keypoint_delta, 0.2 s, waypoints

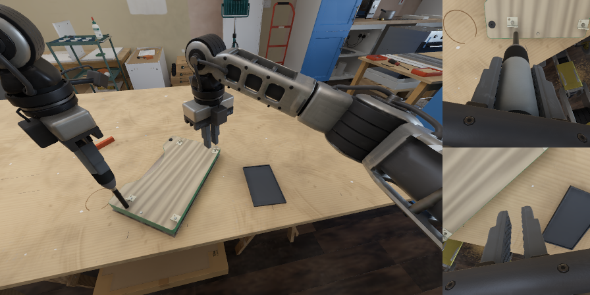R -27 292 351, 0 100 0, 75 0 66, 14. L -246 245 228, 2 100 0, 83 -2 -56, 32. Base. Head 4 42. Camera 451, 0 67 74, 100 0 0

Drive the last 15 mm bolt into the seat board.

R500500500503500503496500497 L501500500469502519522500484 B500500500 E499500
